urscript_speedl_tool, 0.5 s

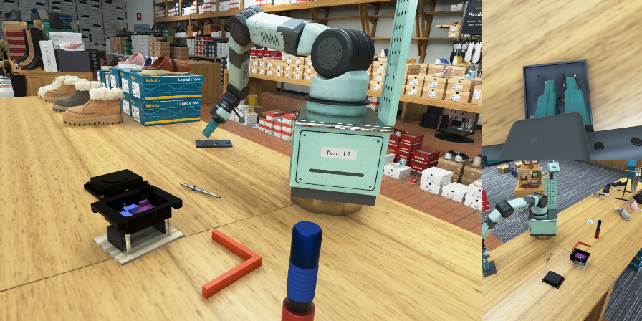R -128 345 1352, -56 81 -14, -23 0 97, 13. Camera 389, 1 32 95, 100 -4 0

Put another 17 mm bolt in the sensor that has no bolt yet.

speedl(in_tool([-0.006, 0.000, 0.033, 0.00, 0.43, 0.02]), a=5)
rq_move(221)
